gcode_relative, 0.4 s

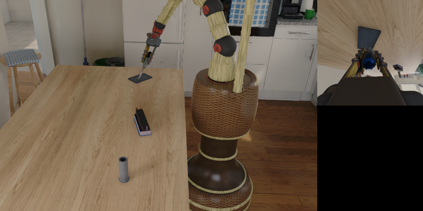R 510 -354 118, 30 52 -80, -87 49 -1, 29. Base. Camera 330 1735 944, 4 -87 -49, -100 -5 1

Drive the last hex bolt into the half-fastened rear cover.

G91 G1 X-14.1 Y-29.4 Z-40.2 A16.8 B-9.0 C-1.4 S14.7
